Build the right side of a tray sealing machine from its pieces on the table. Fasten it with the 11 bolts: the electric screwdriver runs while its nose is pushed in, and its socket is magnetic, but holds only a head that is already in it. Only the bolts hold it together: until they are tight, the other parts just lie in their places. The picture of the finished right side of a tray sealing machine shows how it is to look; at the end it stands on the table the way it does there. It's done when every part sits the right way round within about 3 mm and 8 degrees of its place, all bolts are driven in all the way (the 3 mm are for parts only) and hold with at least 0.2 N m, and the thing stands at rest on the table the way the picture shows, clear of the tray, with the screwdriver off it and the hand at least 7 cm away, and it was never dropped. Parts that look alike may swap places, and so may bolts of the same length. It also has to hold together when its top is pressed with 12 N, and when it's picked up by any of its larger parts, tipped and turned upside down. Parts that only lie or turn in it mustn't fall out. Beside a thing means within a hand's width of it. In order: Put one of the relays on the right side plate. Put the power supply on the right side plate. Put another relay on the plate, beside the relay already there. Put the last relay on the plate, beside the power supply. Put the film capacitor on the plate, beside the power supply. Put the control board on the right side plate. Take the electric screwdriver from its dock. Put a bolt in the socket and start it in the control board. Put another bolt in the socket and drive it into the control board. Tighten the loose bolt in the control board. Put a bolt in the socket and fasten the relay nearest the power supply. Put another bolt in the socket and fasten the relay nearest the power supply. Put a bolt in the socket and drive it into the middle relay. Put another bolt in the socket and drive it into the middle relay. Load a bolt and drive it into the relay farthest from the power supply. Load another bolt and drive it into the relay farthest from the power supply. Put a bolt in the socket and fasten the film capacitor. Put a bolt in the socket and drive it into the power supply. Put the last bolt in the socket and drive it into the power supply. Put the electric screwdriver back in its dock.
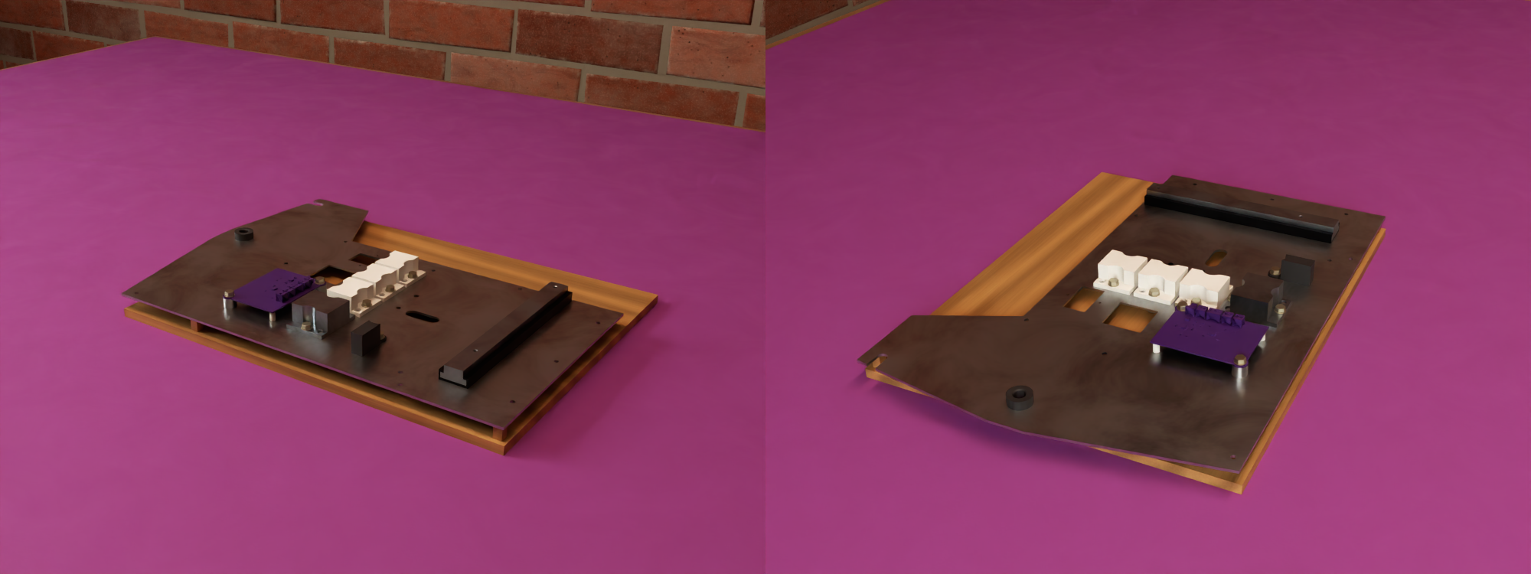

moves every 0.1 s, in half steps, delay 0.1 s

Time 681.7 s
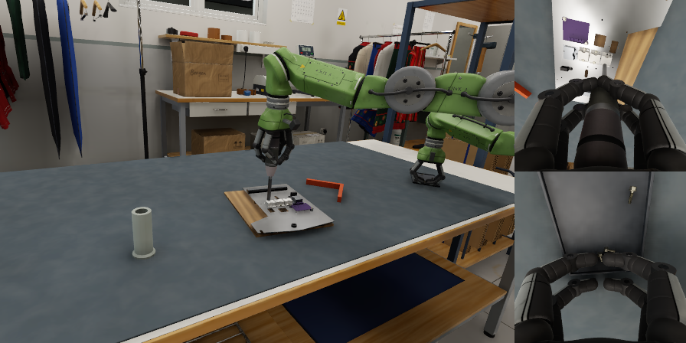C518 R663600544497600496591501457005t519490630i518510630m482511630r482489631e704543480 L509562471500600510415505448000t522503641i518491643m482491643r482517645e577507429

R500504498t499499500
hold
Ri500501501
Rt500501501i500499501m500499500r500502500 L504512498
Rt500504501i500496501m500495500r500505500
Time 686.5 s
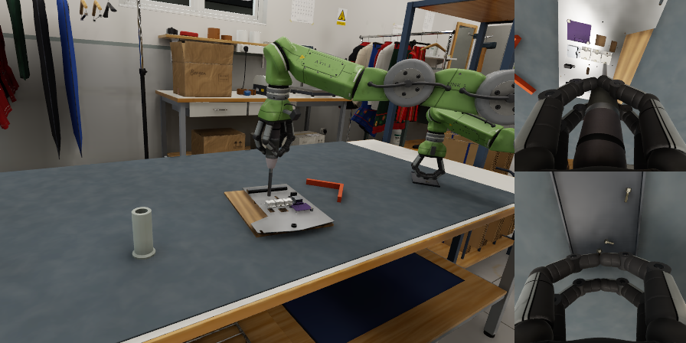C518 R663594544498600496591501458000t518494630i518506630m482506629r482495629e704542480 L509556471501600509415506448000t522503641i518491643m482491643r482517645e577504429

hold
hold
hold
hold
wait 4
Rt499508495
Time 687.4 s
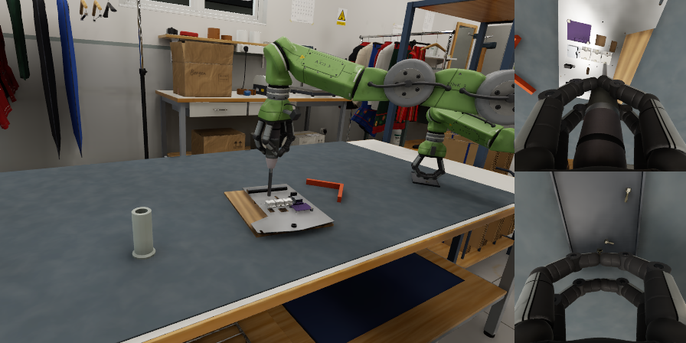C518 R663594544498600496591501457000t519494630i518506630m482506629r482495629e704542480 L509556471501600509415506448000t522503641i518491643m482491643r482517645e577504429

hold
hold
hold
hold
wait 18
R502496498500504500500 L508494500
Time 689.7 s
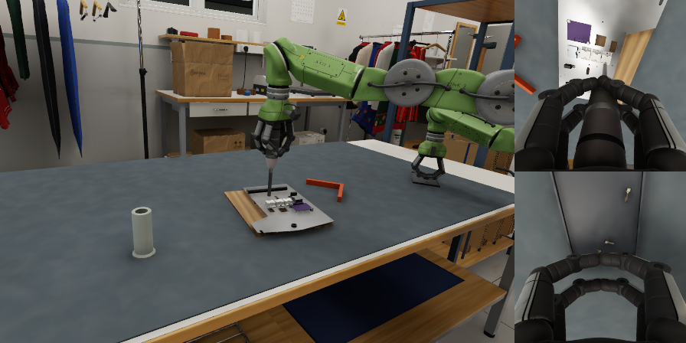C518 R663594544498600496591501458000t518494630i518506630m482506629r482495629e704542480 L509556471501600509415506448000t522503641i518491643m482491643r482517645e577504429

R498492496498512502500 L514492503502500498500
R490486492496526504500 L524492507504500496500
R481478489494546506500 L541490512508500490500
R473470485490564508500 L557490518509500486500
R467464481484578509500 L569488521511500483500
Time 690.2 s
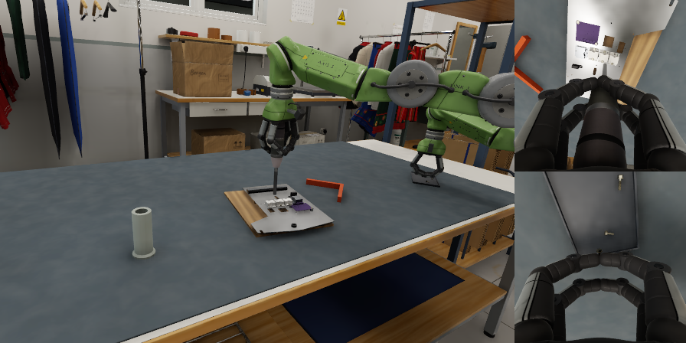C518 R660591542494600494580501440000t518494630i518506630m482506629r482495629e703540480 L514556473505599512415511448000t522503641i518491643m482491643r482517645e579504429

R463464482480586507500 L575490525511500481500
R465470482478588507500 L575490529511502479500
R465478482476588505500 L571490529513502477500
R463484484472586503500 L573492529513500477500
R463492484470584501500 L575496529511500479500e522514499
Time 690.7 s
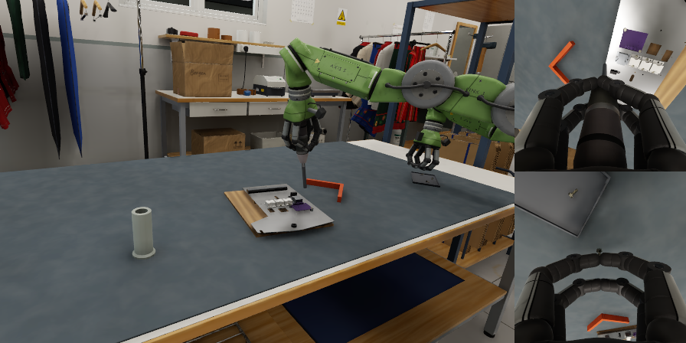C518 R649583537480597487514489401000t518494630i518506630m482506629r482495629e702534481 L533554481521595523419530450000t522503641i518491643m482491643r482517645e587504427

R467496483468584501500 L577498531511500479500
R469500481466584500500 L577500531513500477500
R469498483464584498500 L579500529513502477500
R467496483462582496500 L577498529513502479500
R467496483458582494500e496494504 L575500529511500479500
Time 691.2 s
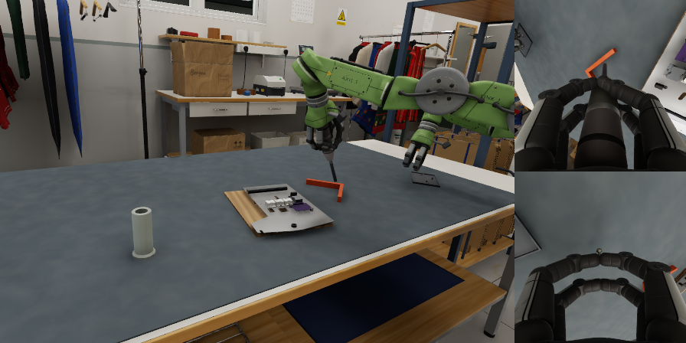C518 R639582532467592478441462429000t518494630i518506630m482506629r482495629e702529481 L553554490538586533426550455000t522503641i518491643m482491643r482517646e594507426

R467496483458580494500 L575502529511500477500
R467500483456578492500 L577504529513502477500
R469506483454576492500 L575504529511502479500
R469514483452574490500 L567504529509500482500
R471522483449572488500 L555504524509500486500e518524501
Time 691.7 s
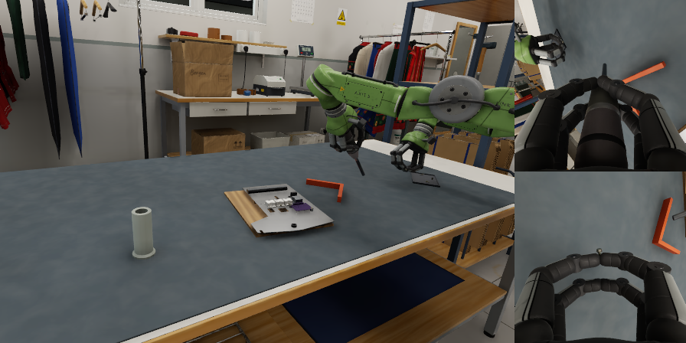C518 R629582528454584471411454506000t518494630i518506630m482506629r482495629e701527482 L574555498554573542437568462000t522503641i518491643m482492643r482517646e602511425

R471528483447572486500 L539502516508500490500
R469530481447568486500 L522500507504500494500
R469526481451560488500 L510496502
R471520481460550490500
R473510481472534493500
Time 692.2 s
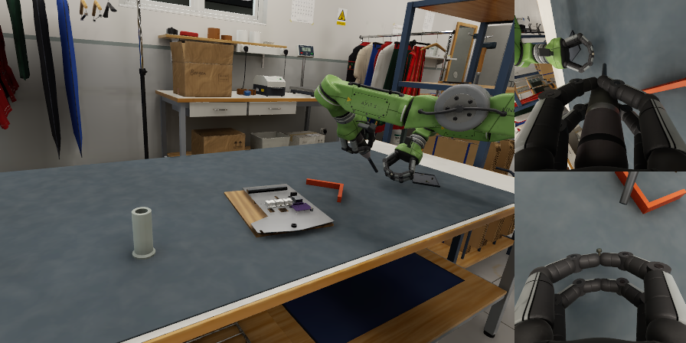C518 R620590524444575465435486574000t518494630i518506630m482506629r482495629e698527483 L583556503559567545443574465000t522503641i518491643m482492643r482518646e606515424

R473498483484518497500
R475488481
R477486481500502500500
R479488483i500486489
R481490489
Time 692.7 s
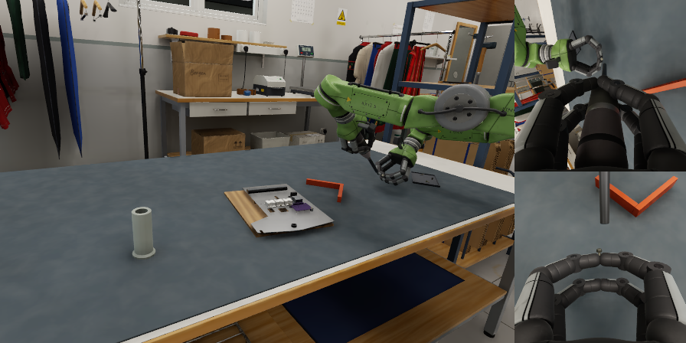C518 R612590519441572464448501585000t518494630i518506630m482506629r482495629e696526482 L583556503559567545443574465000t522503641i518491643m482492643r482518646e606514424

R488492493
R496494494
hold
hold
hold
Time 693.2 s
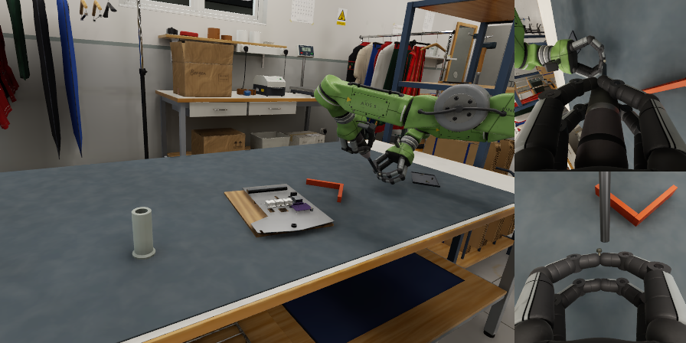C518 R609588517441572464448500585000t518494630i518506630m482506629r482495629e695526482 L583556503559567545443574465000t522503641i518491643m482492643r482518646e606514424

hold
hold
Rt501510493i500482486m500484489r500516489
hold
Rt500511493i500481485r500516488
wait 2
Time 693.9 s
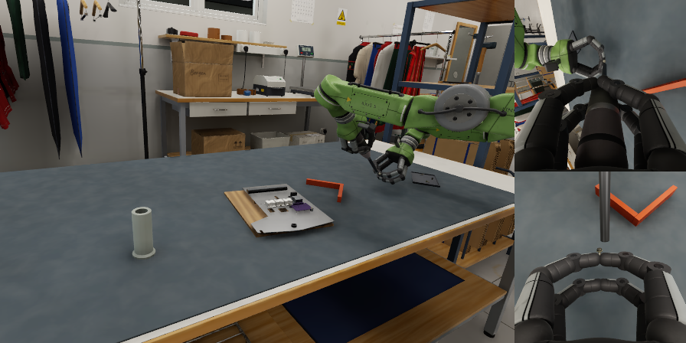C518 R609588517441572464448500585000t519494630i518506630m482505629r482495629e695526482 L583556503559567545443574465000t522503641i518491643m482492643r482518646e606514424

hold
hold
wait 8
R500498500
R498498500
R496496500
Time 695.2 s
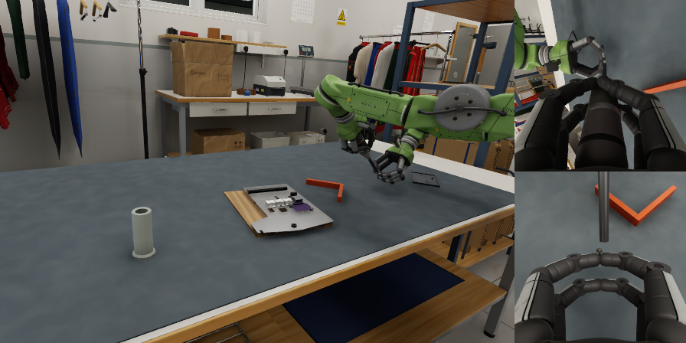C518 R609588517441572464448500585000t518494630i518506630m482505629r482495629e695525482 L583556503559567545443574465000t522503641i518491643m482492643r482518646e606514424

R494494502
R494490502
R494490498
R496492496
R500494496
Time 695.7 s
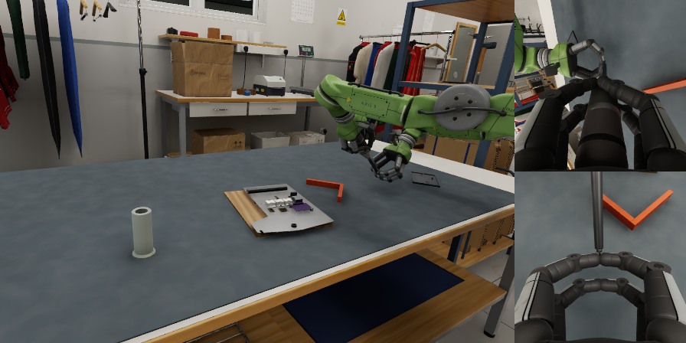C518 R606587518441572464448500585000t518494630i518506630m482505629r482495629e693525483 L583556503559567545443574465000t522503641i518491643m482492643r482518646e606514424

R500494496
hold
L504498500
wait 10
R500496498
R498494496
R496490494
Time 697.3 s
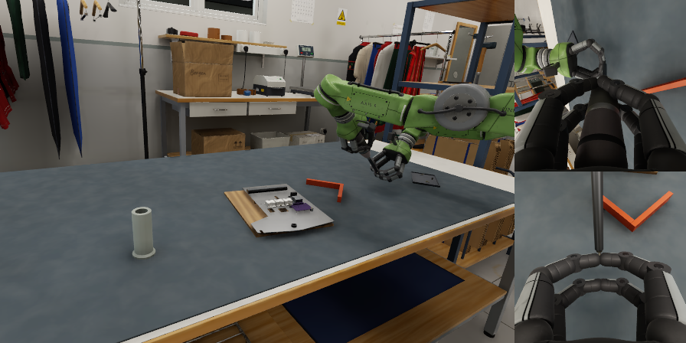C518 R606586517441572464448500585000t518494630i518506630m482505629r482495629e693524483 L582556502559567545443574465000t522503641i518491643m482492643r482518646e605514424

R496490494
R498490496
R498492498
R496492498
R496492496
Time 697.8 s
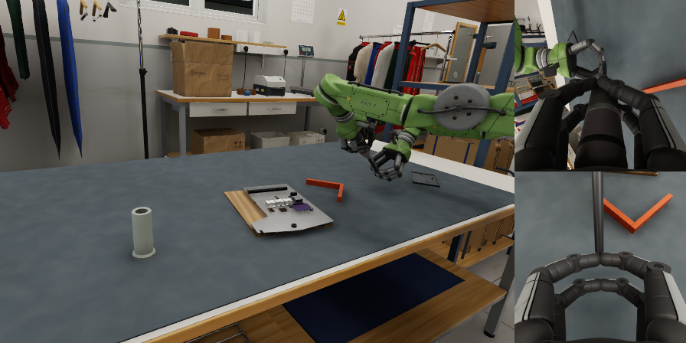C518 R605585517441572464448500585000t518494630i518506630m482505629r482495629e693524482 L582556502559567545443574465000t522503641i518491643m482492643r482518646e605514424

R498490496
R498490496
R496490496
R496490496
R496490496i500481484
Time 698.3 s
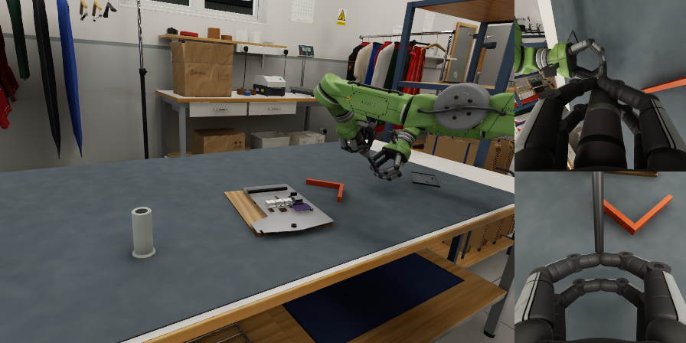C518 R605585516441572464448501585000t518494630i518506631m482505629r482495629e693524482 L582556502559567545443574465000t522503641i518491643m482492643r482518646e605514424

hold
Rt500510494
hold
Rr500516489
hold
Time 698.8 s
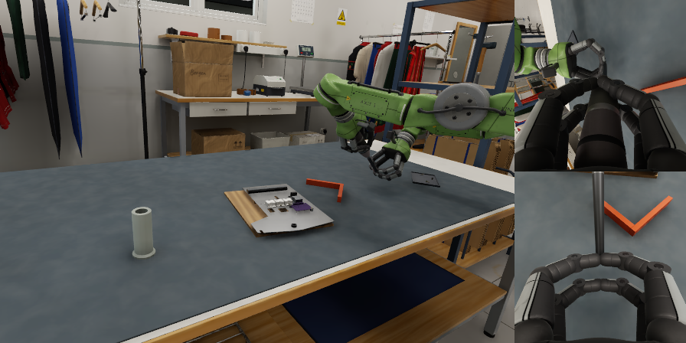C518 R605585516441572464448501586000t518494630i518506631m482505629r482495629e692524482 L582556502559567545443574465000t522503641i518491643m482492643r482518646e605514424

Rt500508495i500483486m500485491r500515490
R500494500t500506497i500486489m500489493r500511493
Rt500504498i500489491m500492495r500508495
R502498502t500503498i500490492m500493496r500507496
R506500504t500501499i500492493m500495497r500505497
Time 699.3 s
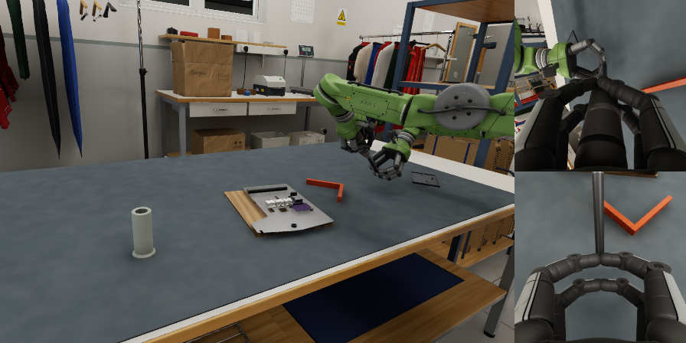C518 R605585516441572464448501586000t518494630i518506631m482506629r482495629e692524482 L582556502559567545443574465000t522503641i518491643m482492643r482518646e605514424

R508502504t500501500i500494495m500497498r500504498
R510506502
R512510501
R516512501
R516508499m500496498r500504498
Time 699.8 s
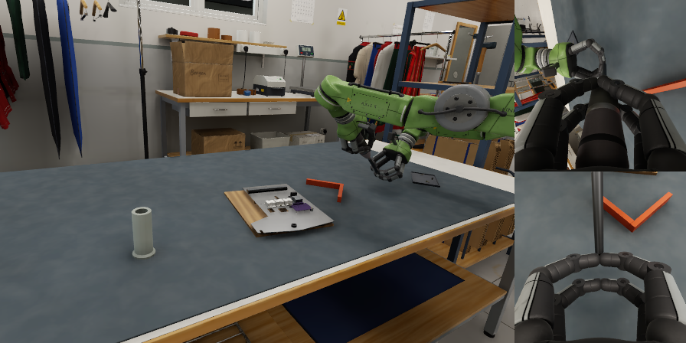C518 R606587517441572464448500585000t518493630i518506630m482506630r482494630e693525482 L583557503559566545443575465000t522503641i518491643m482492643r482518646e606515424

R512504495i500495496
R506502496t500502498i500497499
hold
Rt500502499m500496499
hold
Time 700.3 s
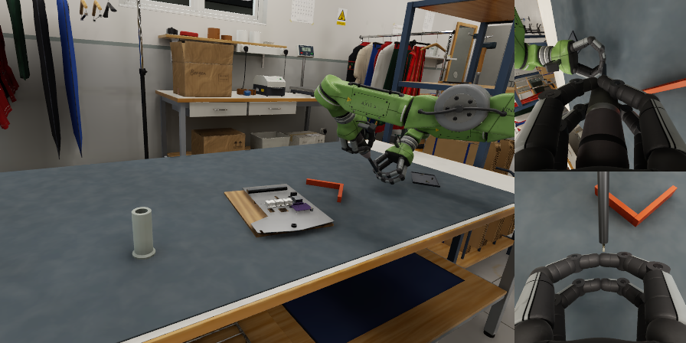C518 R608588517441572464448500585000t518494630i518505629m482506630r482494630e694525482 L583556503559567545443574465000t522503641i518491643m482492643r482518646e606514424

hold
Rr500504498
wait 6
R504498500
R508496504t500499500i500500499m500499499r500501499
R518494507500502498500t500496501i500504501m500502500r500497500 L500496496
R535492512498506492500t500495501i500506501m500504500r500495500 L494494492498500502500
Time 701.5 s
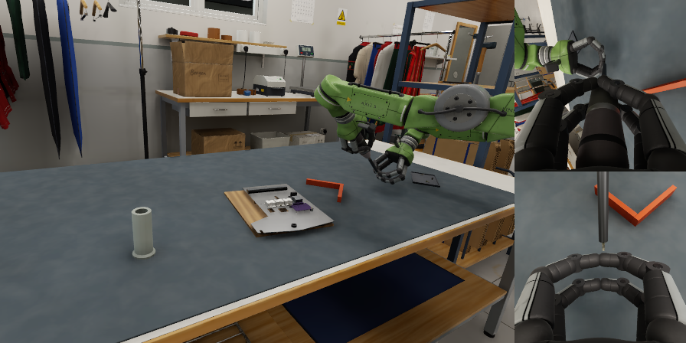C518 R609588518441572464448500585000t518494630i518505629m482507630r482494630e695525482 L583556503559567545443575465000t522503641i518491643m482492643r482518646e606515424

R551492522493514482500 L483492487496500506500
R567494529489524470500 L467486479494500510500
R580498533488532460500e514488505 L451484472493500514500
R590502534488538454500 L438482467491500518500
R594502536488544452500 L434482463489500521500
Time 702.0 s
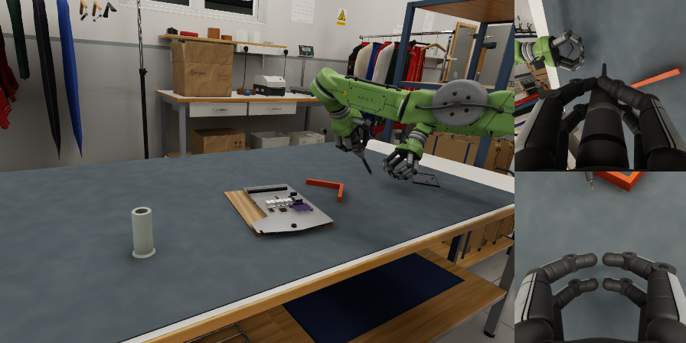C518 R624587525451581468465515593005t518489631i518511630m482510630r482489630e699523482 L575555498555572543438569462000t522503641i518491643m482492643r482518646e603512424

R596502534492548450500e512490501 L432484461489500521500
R594504532496548452500 L434486461489500521500
R590506534498550454500 L432486459489498521500
R586506536502552454500 L432486461489498521500
R584504534506554456500e502498504 L432488463489500521500
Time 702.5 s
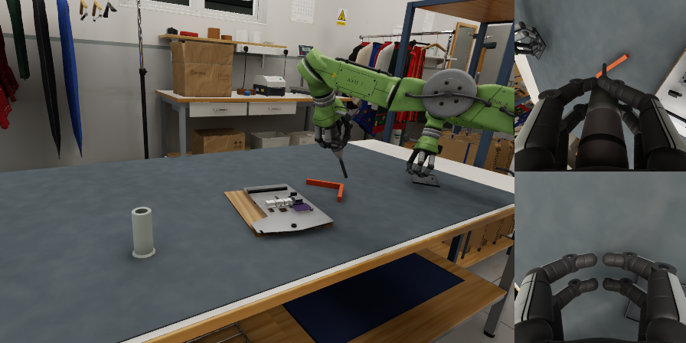C518 R650589535477595478518526595006t518489631i518511631m482510630r482489630e703519482 L556552488540585535427553456000t522503641i518491643m482492643r482518646e596507424

R582504532508552458500e502512504 L432488465487500523500
R571504531510546464500 L434488465487500521500e474490505
R559502527511538471500 L434486465489500521500
R541502518509526480500 L434488465489500523500
R522504509505514488500 L434494465489500523500
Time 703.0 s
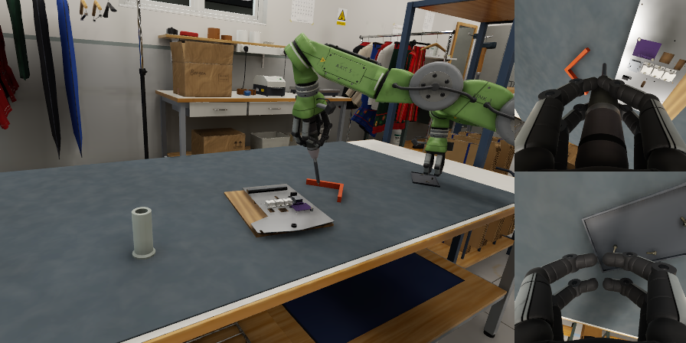C518 R670591544503599489564506577006t518489631i518511631m482510630r482489630e704519482 L536550478524594525420534451000t522503641i518491643m482492643r482518646e588504425

R510500504504506494500 L434494465487500521500
L434498465487498521500
R502500498 L441502469489498521500
L451508472491500516500
L467512479495500512500
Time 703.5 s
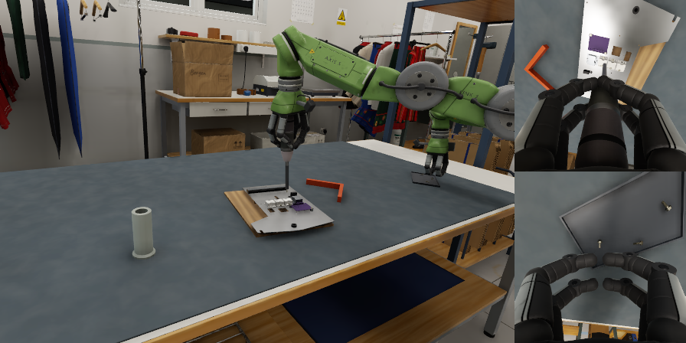C518 R673591545509599492569500572006t518489631i518511631m482510630r482489630e704519483 L517550468507599513416513448000t522503641i518491643m482492643r482518646e581505426

L481518487496500510500
L494516492
L502510498
L504502500
L504498500
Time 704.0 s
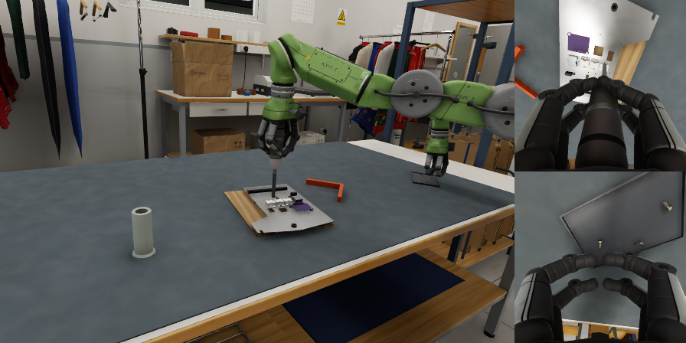C518 R673592545509599492569500573006t518489631i518511631m482510630r482489630e704519483 L512555465501599510415506448000t522503641i518491643m482492643r482518646e580509425

hold
hold
hold
hold
hold
hold
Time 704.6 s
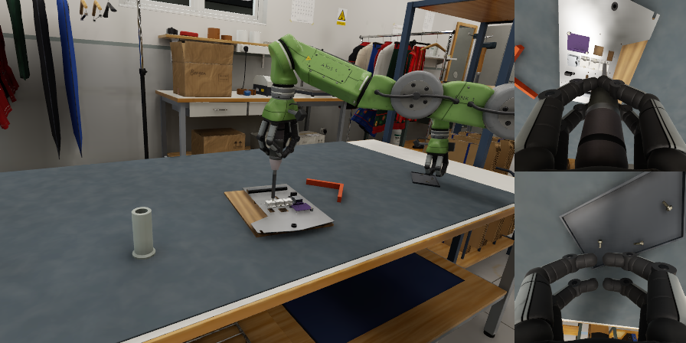C518 R673592545509599492569500573006t518489631i518511631m482510630r482489630e704519483 L512555465501599510415506448000t522503641i518491643m482492643r482518646e580509425

hold
hold
hold
hold
hold
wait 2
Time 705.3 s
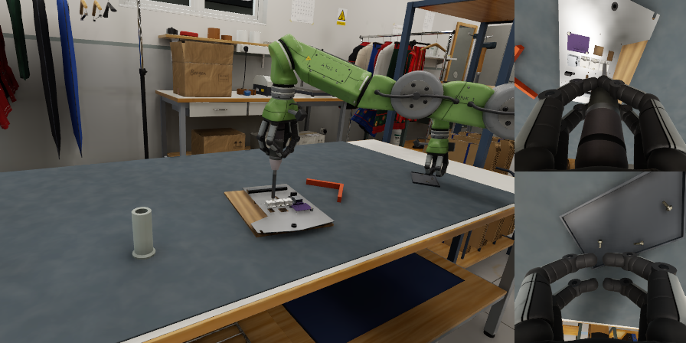C518 R673592545509599492569500573006t518489631i518511631m482510630r482489630e704519483 L512555465501599510415506448000t522503641i518491643m482492643r482518646e580509425

hold
hold
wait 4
L504496500
L502500500
L502506500
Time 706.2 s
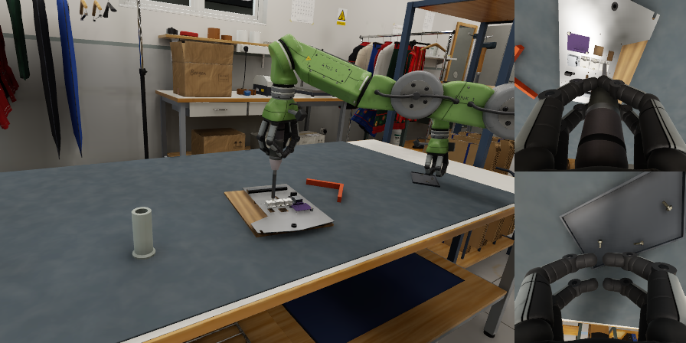C518 R673592545509599492569500573006t518489631i518511631m482510630r482489630e704519483 L512555465501599510415506448000t522503641i518491643m482492643r482518646e580509425

L502512500
L502512500
L504506500
hold
L504496500
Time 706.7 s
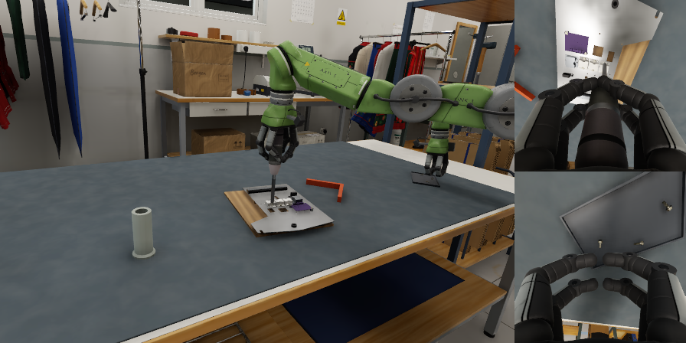C518 R673592545509599492569500573006t518489631i518511631m482510630r482489630e704519483 L511559465501600510415506448000t522503641i518491643m482492643r482518646e580511425

hold
L504496498
hold
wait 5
L504498500
L504504500
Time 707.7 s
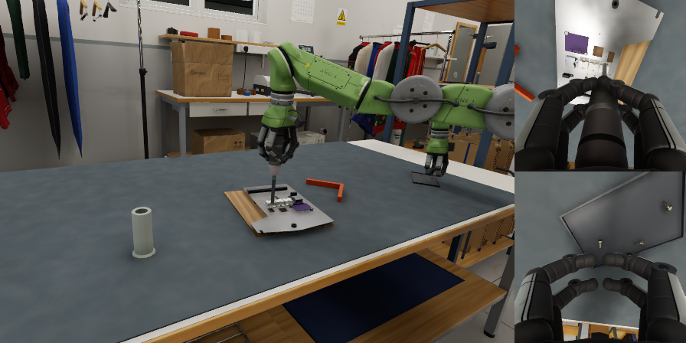C518 R673592545509599492569500573006t518489631i518511631m482510630r482489630e704519483 L511559465501599510415506448000t522503641i518491643m482492643r482518646e580511425

L504508498
L502508498
L504512498
L504512500
hold
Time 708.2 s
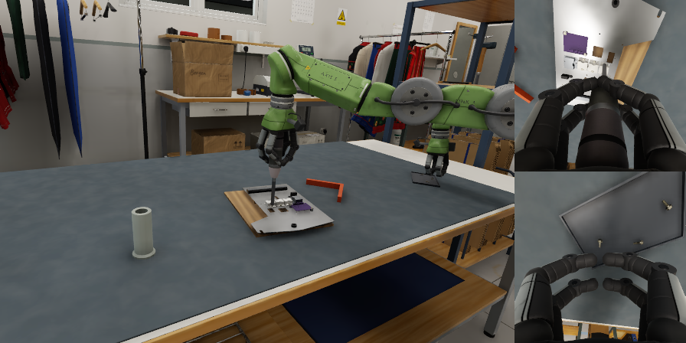C518 R673591545509599492569500573006t518489631i518511631m482510630r482489630e704519483 L512561465500599510415506448000t522503641i518491643m482492643r482518646e580513425

hold
L504510498
L504510498
hold
hold
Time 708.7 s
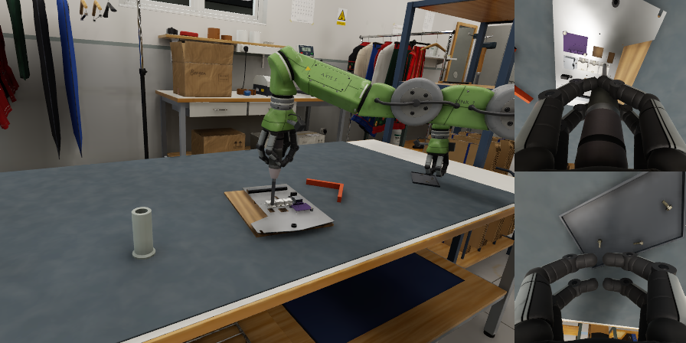C518 R673592545509599492569500573006t518489631i518511631m482510630r482489630e704519483 L512562465500599510415505448000t522503641i518491643m482492643r482518646e580513425

hold
hold
Le502490500
L504510498
hold
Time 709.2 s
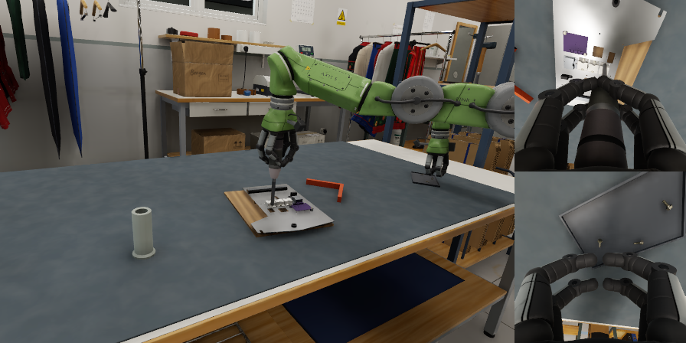C518 R673591545509599492569500573006t518489631i518511631m482510630r482489630e704519483 L511561465500600510415505448000t522503641i518491643m482492643r482518646e580512425

R502506498 L504512498
R500508500e498512504 L502512498
R500516502
R500524502500502500500e498522504
R500526502 Le502502500
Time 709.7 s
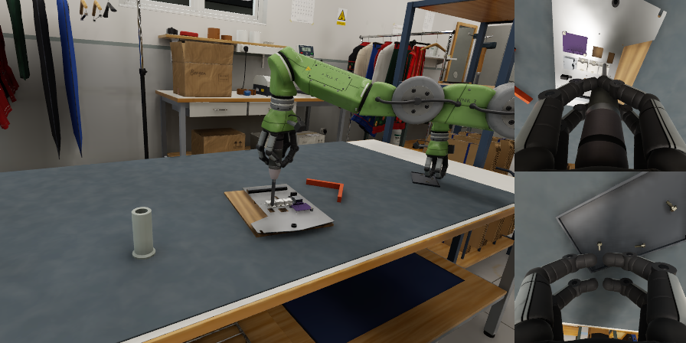C518 R673594546509599492569500572006t518489631i518511631m482510630r482489630e704520483 L511562465500599510415505448000t522503641i518491643m482492643r482518646e580512425

R500526500
R498518502
R502516498 L504512498
R502508498
R502506498
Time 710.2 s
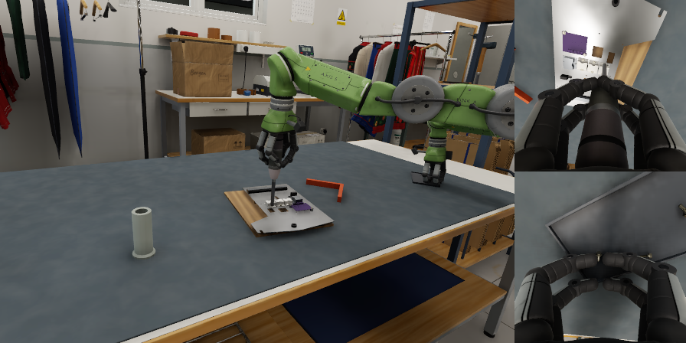C518 R673600546508599492569500572005t518490630i518511630m482510630r482489630e703523484 L511562465500599510415505448000t522503641i518491643m482492643r482518646e580512425

hold
Rt501499501 L504512500
Rt501502501i500499500m500498500r500502500
Rt500504501i500496501m500496501r500505501
Rm500496501
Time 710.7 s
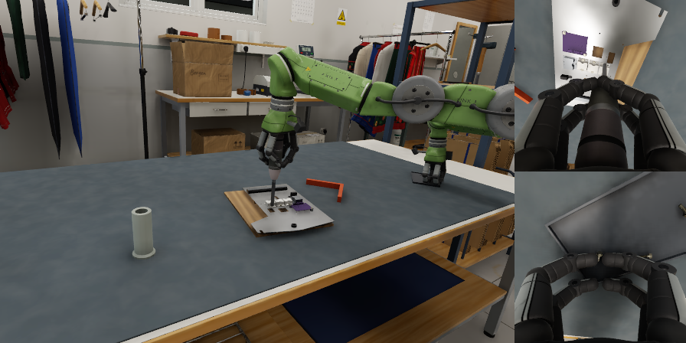C518 R673600546508599492569500572003t519491630i518510630m482509630r482490630e703524484 L512562465500599510415505448000t522503641i518491643m482492643r482518646e580512425

Rt500503501i500496501m500496501r500505500 L502512498
Rt500499500i500499500m500499500r500502499
Rt500502498i500496497m500496497r500505496 L504512498
hold
Rt500503499i500495498m500495498r500505497
